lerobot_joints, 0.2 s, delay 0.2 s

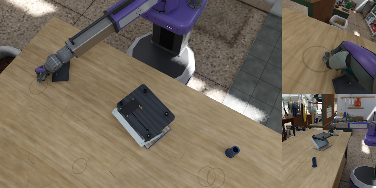R joints 21 83 230 -30 -58 90, 789 -356 11, 36 6 -93, -5 -100 -9, 0, tips 36 64 103, 18 32 74, 6 29 74, -8 26 68, -19 27 69. Torso joints 545. Base. Camera 1023 477 1300, -33 -22 -92, -53 85 -2
{"j1.pos": 21.3, "j2.pos": 83.3, "j3.pos": 229.7, "j4.pos": -29.5, "j5.pos": -57.7, "j6.pos": 89.7, "grip.pos": 0, "thumb_x.pos": 35.7, "thumb_y.pos": 64.5, "thumb_z.pos": 102.5, "index_x.pos": 18.3, "index_y.pos": 32.0, "index_z.pos": 74.4, "middle_x.pos": 5.9, "middle_y.pos": 28.8, "middle_z.pos": 74.2, "ring_x.pos": -8.5, "ring_y.pos": 26.0, "ring_z.pos": 68.3, "little_x.pos": -19.3, "little_y.pos": 27.4, "little_z.pos": 68.7, "t1.pos": 545.0, "forward.pos": 0.0, "left.pos": 0.0, "turn_left.pos": 0.0}

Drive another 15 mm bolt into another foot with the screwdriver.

{"j1.pos": 23.1, "j2.pos": 84.2, "j3.pos": 229.2, "j4.pos": -19.0, "j5.pos": -58.0, "j6.pos": 82.7, "grip.pos": 0, "thumb_x.pos": 34.8, "thumb_y.pos": 65.9, "thumb_z.pos": 101.7, "index_x.pos": 18.6, "index_y.pos": 31.4, "index_z.pos": 73.3, "middle_x.pos": 6.0, "middle_y.pos": 28.8, "middle_z.pos": 73.8, "ring_x.pos": -8.9, "ring_y.pos": 26.0, "ring_z.pos": 64.4, "little_x.pos": -17.2, "little_y.pos": 26.5, "little_z.pos": 51.6, "t1.pos": 545.1, "forward.pos": 0.1, "left.pos": 0.0, "turn_left.pos": 0.0}
